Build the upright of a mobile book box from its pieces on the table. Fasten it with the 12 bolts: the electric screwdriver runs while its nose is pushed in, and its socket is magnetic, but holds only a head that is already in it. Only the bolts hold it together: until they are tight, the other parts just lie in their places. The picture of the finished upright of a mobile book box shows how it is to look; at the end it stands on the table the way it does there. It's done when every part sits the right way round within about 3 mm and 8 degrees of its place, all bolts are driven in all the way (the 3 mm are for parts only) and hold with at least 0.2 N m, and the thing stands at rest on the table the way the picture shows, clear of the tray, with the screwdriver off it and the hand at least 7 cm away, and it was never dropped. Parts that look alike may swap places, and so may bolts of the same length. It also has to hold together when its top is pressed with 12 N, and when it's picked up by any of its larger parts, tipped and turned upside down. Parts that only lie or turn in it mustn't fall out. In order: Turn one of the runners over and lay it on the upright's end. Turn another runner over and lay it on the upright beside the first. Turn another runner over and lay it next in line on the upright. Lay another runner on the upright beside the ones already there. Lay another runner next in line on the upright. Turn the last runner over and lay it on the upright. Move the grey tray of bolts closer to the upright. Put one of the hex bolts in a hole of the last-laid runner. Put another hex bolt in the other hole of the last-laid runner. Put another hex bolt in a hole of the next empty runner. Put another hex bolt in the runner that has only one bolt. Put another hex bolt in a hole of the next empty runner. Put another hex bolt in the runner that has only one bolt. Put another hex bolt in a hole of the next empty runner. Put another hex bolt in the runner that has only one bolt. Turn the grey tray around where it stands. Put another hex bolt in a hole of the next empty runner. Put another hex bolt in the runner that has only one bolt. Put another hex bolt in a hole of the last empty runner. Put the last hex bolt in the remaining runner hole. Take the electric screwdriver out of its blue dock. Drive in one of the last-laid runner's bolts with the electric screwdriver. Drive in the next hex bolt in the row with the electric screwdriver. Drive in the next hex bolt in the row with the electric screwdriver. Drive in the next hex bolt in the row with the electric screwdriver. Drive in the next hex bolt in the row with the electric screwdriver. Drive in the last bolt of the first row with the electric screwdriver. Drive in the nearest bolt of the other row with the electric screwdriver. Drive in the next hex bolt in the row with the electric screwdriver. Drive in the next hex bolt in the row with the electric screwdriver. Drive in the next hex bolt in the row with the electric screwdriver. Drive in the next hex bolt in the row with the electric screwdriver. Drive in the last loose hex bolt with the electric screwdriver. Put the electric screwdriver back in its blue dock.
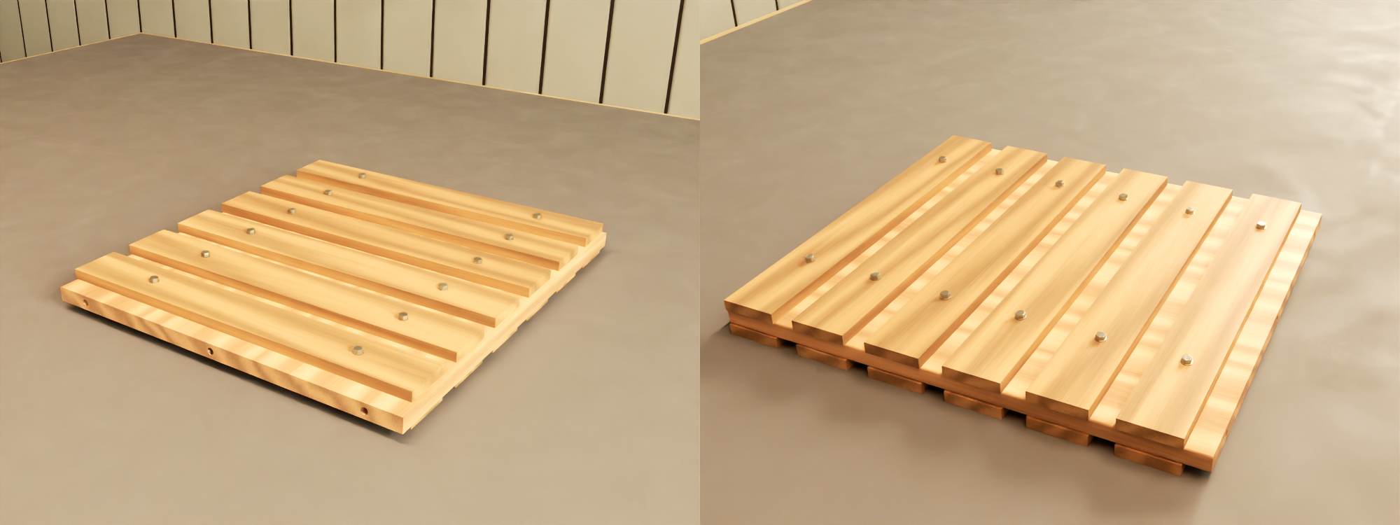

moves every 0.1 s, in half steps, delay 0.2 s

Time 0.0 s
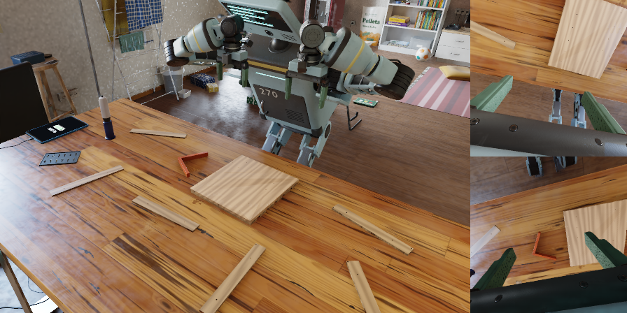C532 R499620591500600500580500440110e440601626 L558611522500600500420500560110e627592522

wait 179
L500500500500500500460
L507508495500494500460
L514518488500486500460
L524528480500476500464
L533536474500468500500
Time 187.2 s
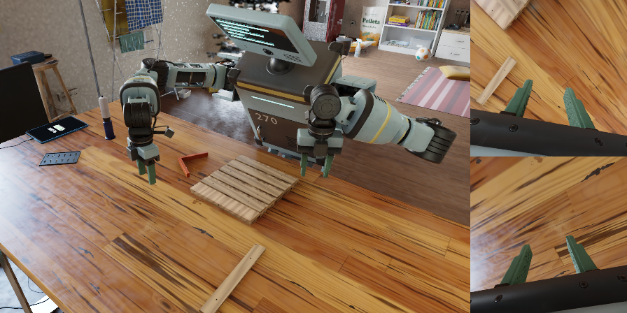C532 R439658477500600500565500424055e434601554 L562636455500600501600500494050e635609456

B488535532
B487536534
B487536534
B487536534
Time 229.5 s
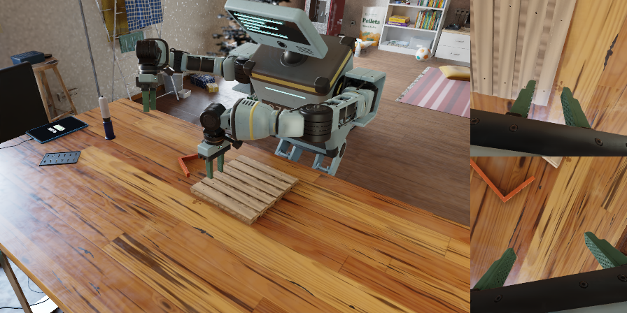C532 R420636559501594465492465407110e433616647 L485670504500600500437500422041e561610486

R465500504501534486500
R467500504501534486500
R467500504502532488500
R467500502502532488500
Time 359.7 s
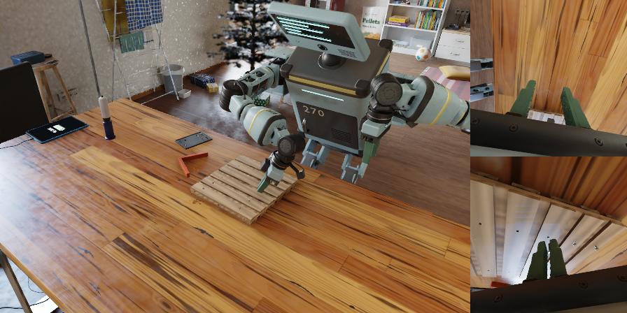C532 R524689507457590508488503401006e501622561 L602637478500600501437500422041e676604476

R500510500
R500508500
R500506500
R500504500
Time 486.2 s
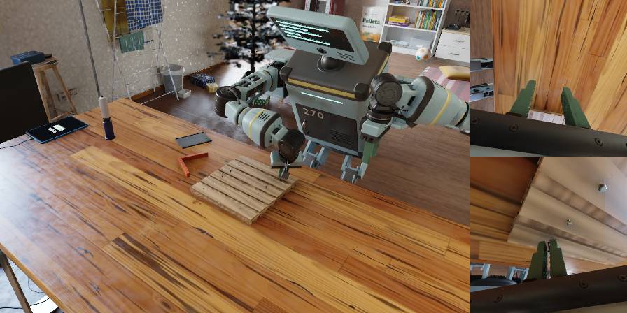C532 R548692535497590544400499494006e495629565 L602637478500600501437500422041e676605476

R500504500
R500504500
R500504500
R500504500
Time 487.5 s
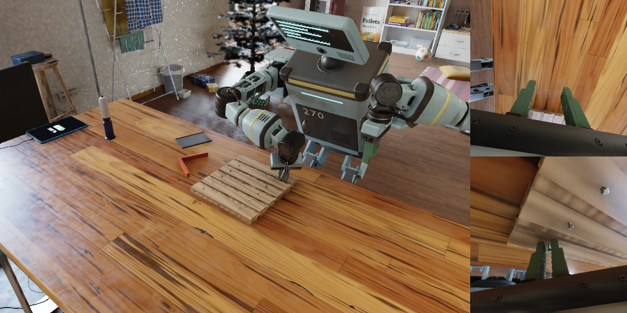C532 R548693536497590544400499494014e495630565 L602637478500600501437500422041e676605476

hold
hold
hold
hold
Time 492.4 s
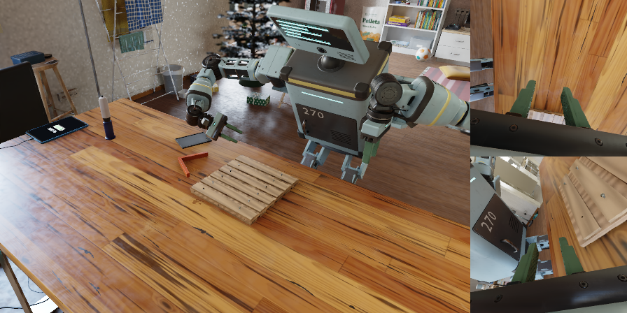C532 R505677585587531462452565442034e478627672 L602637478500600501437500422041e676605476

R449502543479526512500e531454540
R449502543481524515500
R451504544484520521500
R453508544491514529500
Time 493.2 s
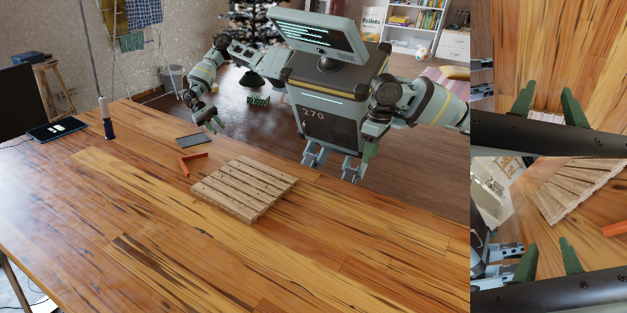C532 R483679605560542432420530449034e491608686 L602637478500600501437500422041e675606475

R461510535497508536500
R465514532500508533500
R465522532499506526500
R467532533501504518500
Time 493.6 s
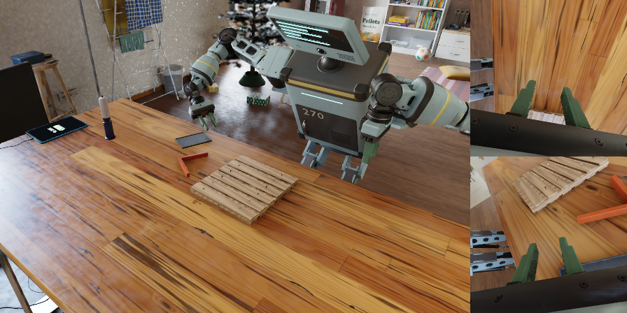C532 R474682613543554428412507454034e497603690 L602637478500600501437500422041e675606475

R478540522500502510500
R488540510
R496524501
R500508500
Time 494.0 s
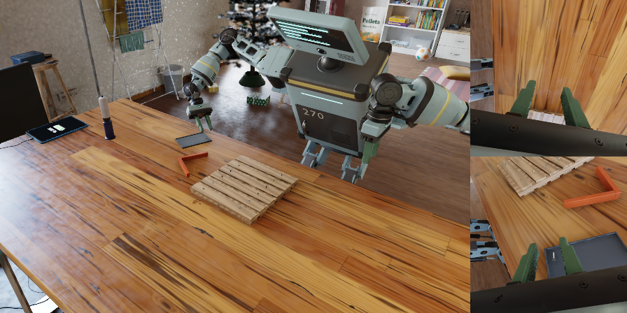C532 R469689618536557427411499455034e496605690 L602637478500600501437500422041e675606475

hold
hold
hold
hold
hold
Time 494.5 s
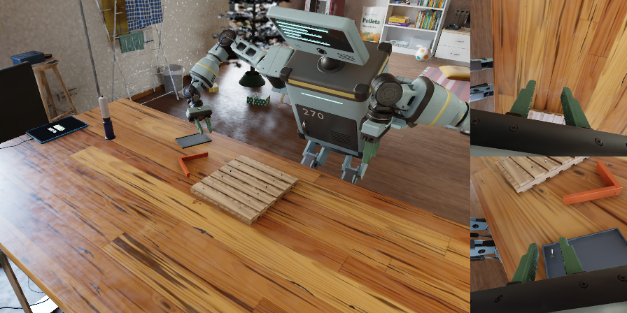C532 R469690618536558427411499455034e495606690 L602637478500600501437500422041e675606475

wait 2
R500504500500502500479
R498512500500506498500
R498518500500510498500
R498518498500510500500
R500514498500506500500
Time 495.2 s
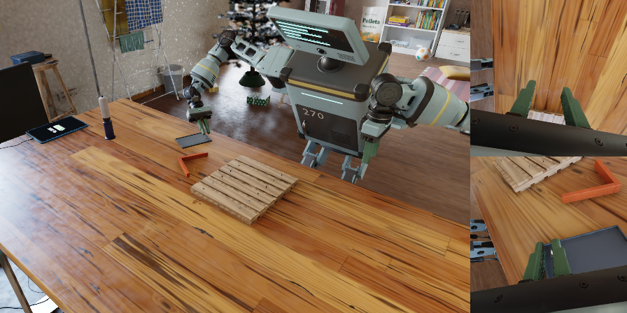C532 R469693618534557425409500459013e495606690 L602637478500600501437500422041e675606475

R500514500
R500512500
R500510498
hold
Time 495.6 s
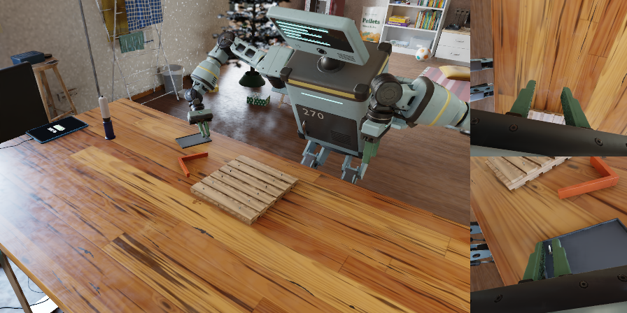C532 R469696617532557424408500461013e494608690 L602637478500600501437500422041e675606475

R498502500
R494500499
R494500497
R494502497
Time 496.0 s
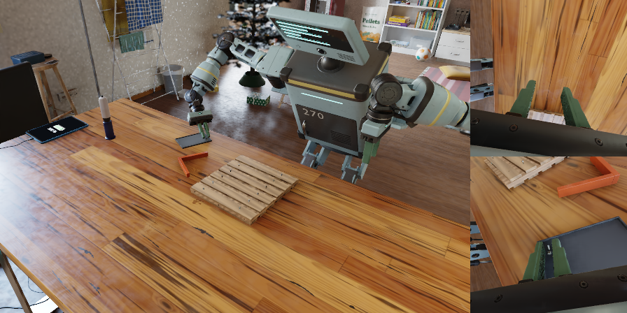C532 R468696617532557424408500461013e494608689 L602637478500600501437500422041e675606475

R494502497
R494498499
R496492499
R500484500500500500521
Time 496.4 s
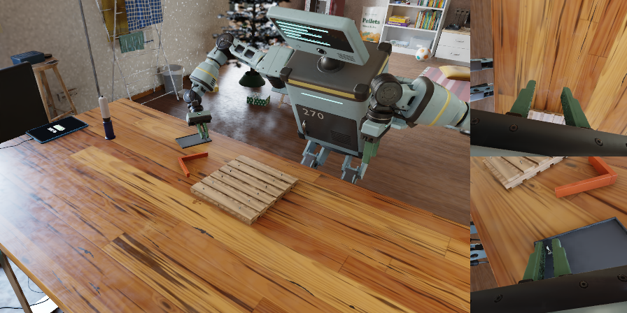C532 R467696617532558425408500461013e493609689 L602637478500600501437500422041e675606475

R504472501
R504470501
R502482500
hold
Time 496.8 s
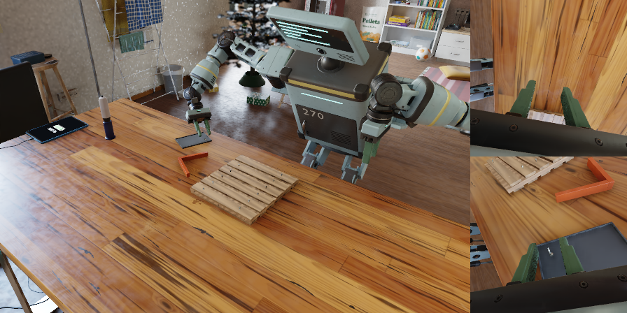C532 R468691617532558425408500461034e495606690 L602637478500600501437500422041e675606475

hold
hold
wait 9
R500500500500498500478
R502504500500492500500
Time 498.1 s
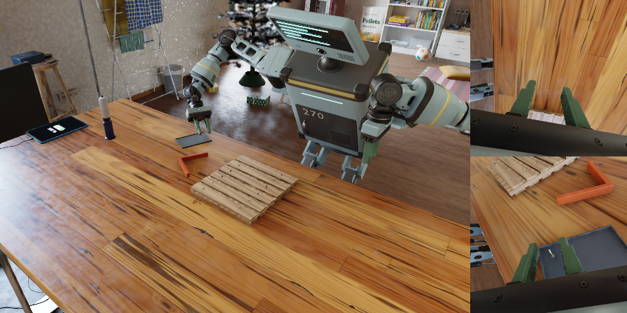C532 R468691617532557425408500461034e496606690 L602637478500600501437500422041e675606475

R502508500502484500500
R500512498502474500500
R500514498500468500500
R502514500500468500500
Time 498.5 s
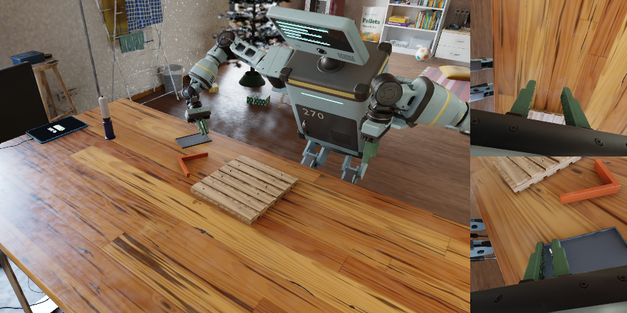C532 R468693616542558431415500448012e492608688 L602637478500600501437500422041e675606475

R502512502500470500500
R500508500498480500500
R500508500498488500500
R500510500500494500500
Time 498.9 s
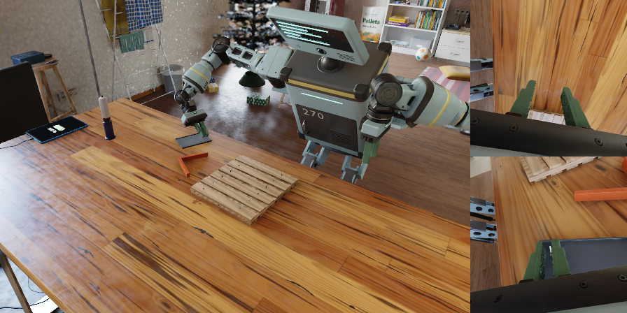C532 R468695617555557439426500433012e487614684 L602637478500600501437500422041e675606475

R498512500
R500512498
R500510500
hold
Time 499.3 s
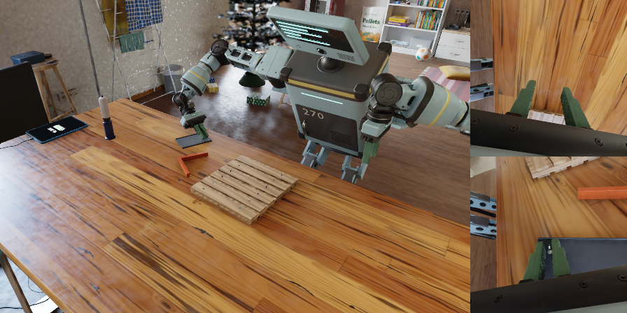C532 R468697617556557440427500432012e486616683 L602637478500600501437500422041e675606475

hold
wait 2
R500502500500500500488
hold
hold
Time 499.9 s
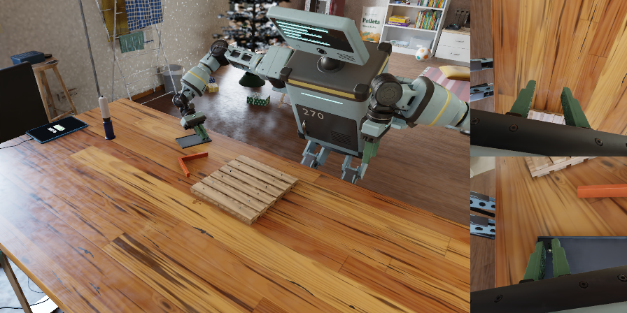C532 R468698617556557440427500432007e486616683 L602637478500600501437500422041e675606475

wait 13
R500492498
R500470498
R503446494500500498500
R515436483503500494500
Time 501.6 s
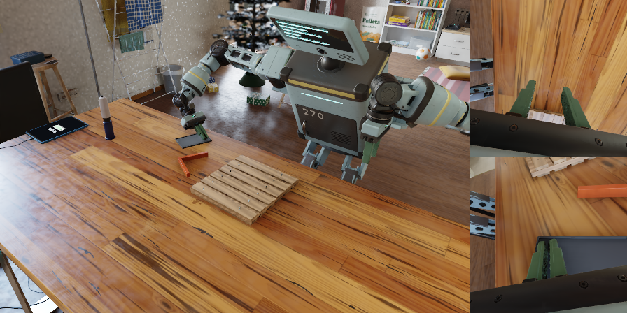C532 R468696617556557440427500432006e487614683 L602637478500600501437500422041e675606475

R524442468508500487500
R532464459514502478500
R537484454519502473500
R545492447522502470500
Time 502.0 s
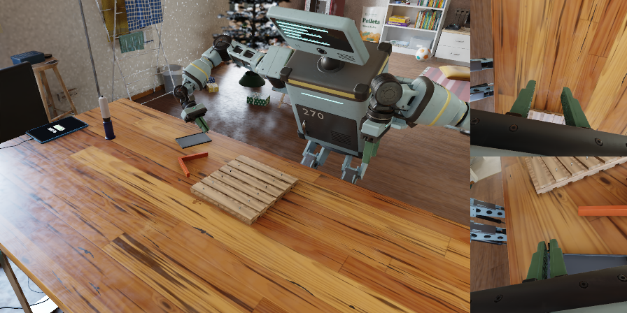C532 R472684612559557442427508432006e488611684 L602637478500600501437500422041e675606476

R550494440522502470500
R550496440524502472500
R547496444525500474500
R547494446525500474500
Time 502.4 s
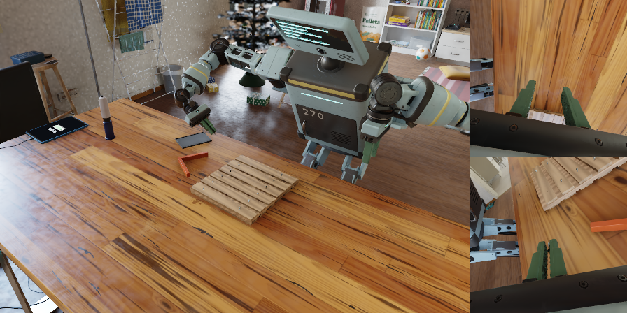C532 R482682600570551451431535437006e483617680 L602637478500600501437500422041e675606475

R547496446527500477500
R546498448532498484500
R546498452535496488500
R545496454536496491500e478538455
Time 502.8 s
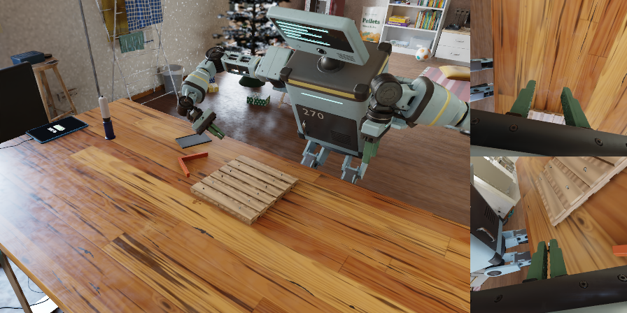C532 R492681588579547461439559446006e478626673 L602637478500600501437500422041e675606475

R547496456536498493500
R544498459536496494500
R542500463536496494500
R539498465537498497500
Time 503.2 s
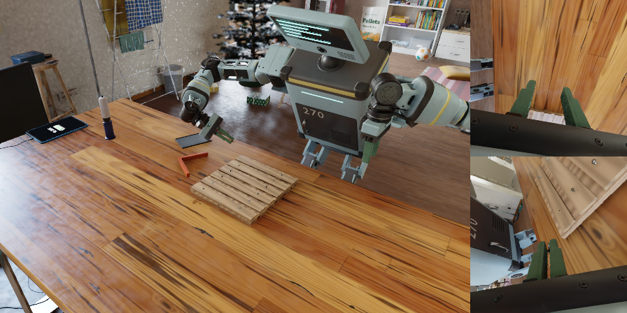C532 R502681578583550477445575463006e473635662 L602637478500600501437500422041e676605476

R536498470536498501500
R531498473535500507500e484514446
R527500477534500513500
R524500480534502515500
